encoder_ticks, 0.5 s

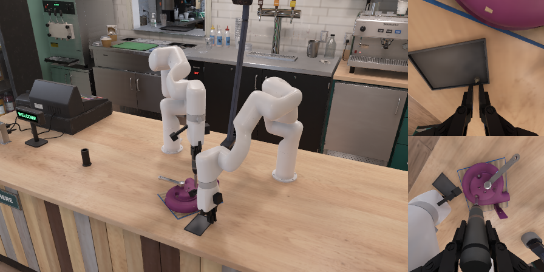R joints 31 10 12 99 -3 71 91, 455 23 265, 2 0 -100, -73 -68 -1, 32. L joints 9 28 15 113 -22 43 -66, 554 142 40, 4 13 -99, -97 26 0, 10. Camera 1584 590 962, -81 -38 -44, -43 90 0
2401,2162,2186,3173,2011,2854,3082,32,2153,2370,2216,3334,1797,2534,1297,10

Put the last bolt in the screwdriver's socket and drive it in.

2401,2162,2187,3171,2011,2855,3082,1,2152,2373,2217,3335,1793,2529,1289,10
